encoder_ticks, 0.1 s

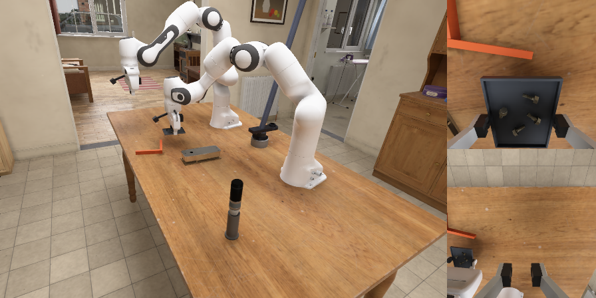R joints -2 6 -6 126 1 48 -9, 600 -441 240, 0 0 -100, 0 -100 0, 24. L joints 53 43 3 94 -3 44 49, 445 -209 83, -1 0 -100, -15 -99 0, 78. Camera 879 1028 630, -47 -76 -45, -87 50 6
2024,2116,1974,3477,2057,2598,1946,24,2652,2534,2085,3112,2015,2551,2606,78

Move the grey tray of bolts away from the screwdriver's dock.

2024,2116,1975,3476,2057,2598,1946,24,2686,2620,2080,2984,2017,2585,2659,68
